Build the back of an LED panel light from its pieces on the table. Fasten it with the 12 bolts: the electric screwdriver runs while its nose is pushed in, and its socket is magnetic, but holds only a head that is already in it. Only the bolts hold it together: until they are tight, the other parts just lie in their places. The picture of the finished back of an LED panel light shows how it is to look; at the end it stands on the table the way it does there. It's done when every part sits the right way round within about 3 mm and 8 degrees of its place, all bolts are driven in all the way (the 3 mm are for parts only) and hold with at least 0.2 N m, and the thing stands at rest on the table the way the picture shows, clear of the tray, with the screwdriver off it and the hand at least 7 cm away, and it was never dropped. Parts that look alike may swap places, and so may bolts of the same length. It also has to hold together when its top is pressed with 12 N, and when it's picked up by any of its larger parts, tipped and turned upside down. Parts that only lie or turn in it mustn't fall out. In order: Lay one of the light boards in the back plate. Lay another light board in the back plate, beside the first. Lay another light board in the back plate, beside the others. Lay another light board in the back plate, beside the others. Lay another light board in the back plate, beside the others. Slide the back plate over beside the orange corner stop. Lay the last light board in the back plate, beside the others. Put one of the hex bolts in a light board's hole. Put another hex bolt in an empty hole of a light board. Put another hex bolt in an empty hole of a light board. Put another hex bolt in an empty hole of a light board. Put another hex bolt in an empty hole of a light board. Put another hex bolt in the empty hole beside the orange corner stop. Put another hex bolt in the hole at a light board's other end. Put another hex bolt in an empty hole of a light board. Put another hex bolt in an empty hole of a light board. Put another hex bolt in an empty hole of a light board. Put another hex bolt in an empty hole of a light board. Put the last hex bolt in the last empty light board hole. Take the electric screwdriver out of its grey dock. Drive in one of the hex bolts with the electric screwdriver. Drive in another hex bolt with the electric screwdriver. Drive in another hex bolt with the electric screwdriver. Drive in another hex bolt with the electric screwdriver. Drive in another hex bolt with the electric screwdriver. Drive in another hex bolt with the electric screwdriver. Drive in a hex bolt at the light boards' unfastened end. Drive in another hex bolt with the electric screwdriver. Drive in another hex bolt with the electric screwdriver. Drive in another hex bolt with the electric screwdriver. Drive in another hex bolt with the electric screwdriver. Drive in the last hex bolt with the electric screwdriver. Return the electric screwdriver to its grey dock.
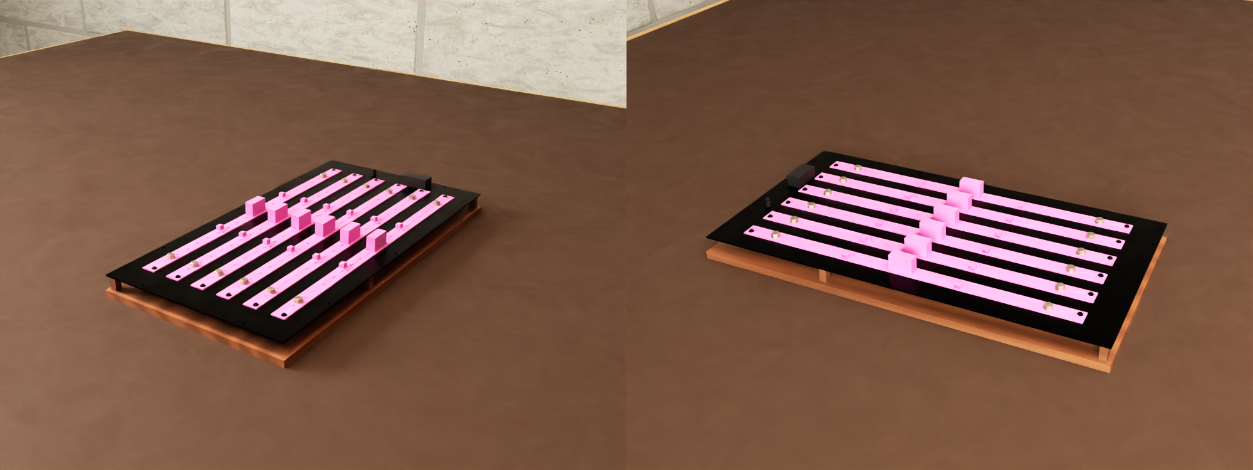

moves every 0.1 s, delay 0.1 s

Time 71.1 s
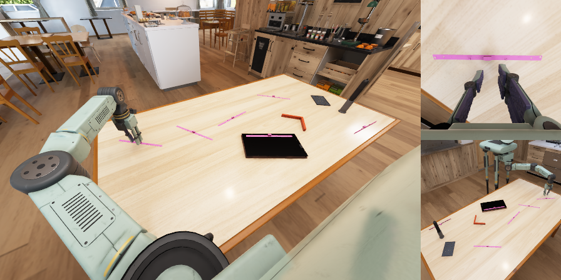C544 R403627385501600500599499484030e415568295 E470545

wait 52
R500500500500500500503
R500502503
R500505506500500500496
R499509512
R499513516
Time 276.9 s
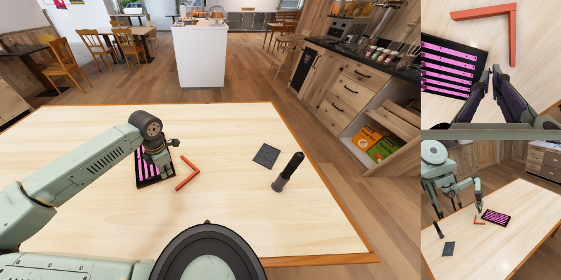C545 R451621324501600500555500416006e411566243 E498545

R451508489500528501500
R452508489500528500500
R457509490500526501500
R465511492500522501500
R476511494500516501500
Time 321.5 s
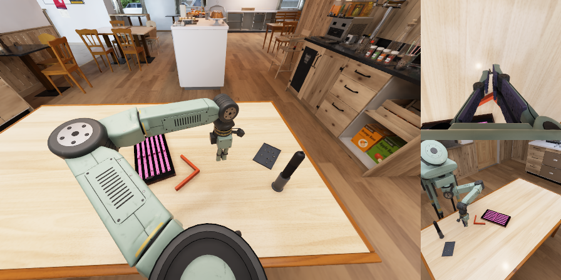C544 R508622346500600500518500402006e428559298 E498545

R453499486500502500500
R451500486500503501500
R451500486499503501500
R452500486499503501500
R454502487500503500500
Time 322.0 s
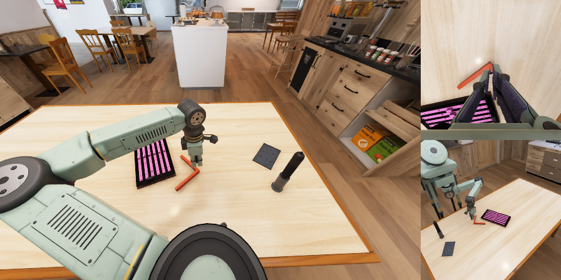C545 R483618334500600499513499401006e416559270 E498545

R454504488500503500500
R452504488
R452505488500502501500
R453508488500503501500
R453510487500503501500
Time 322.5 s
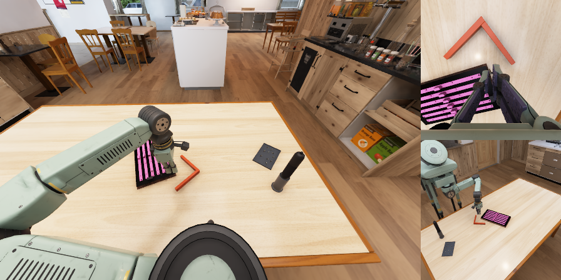C545 R457620328500600500508500400006e412564248 E498545

R452510486500503501500
R452510485500503501500
R453510485500503500500
R459510487
R466511490500502501500
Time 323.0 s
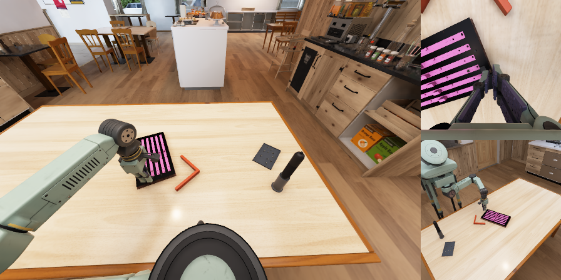C545 R434625321500600500503500400006e412568233 E498545

R477511494
R490508497
R497505499
R499502500
hold
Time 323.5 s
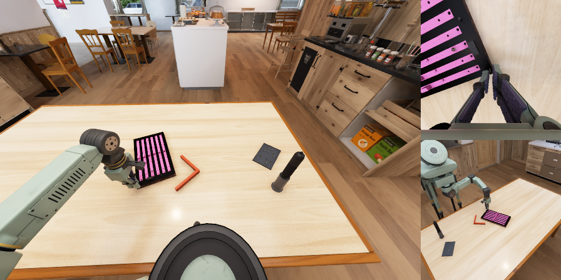C545 R424630318500600500501500400006e413570228 E498545

R500500500
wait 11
R500501500
R500502500
R501503500
hold
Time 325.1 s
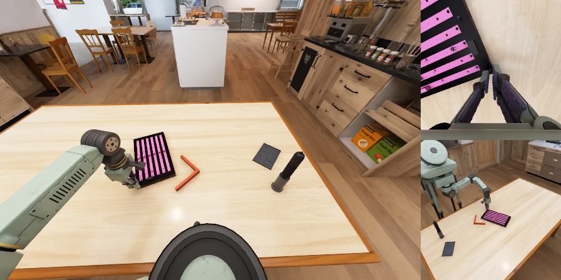C545 R424631318500600500501500400006e413571228 E498545

R501502500
R501502500
hold
R501501500
hold
R500500500
hold
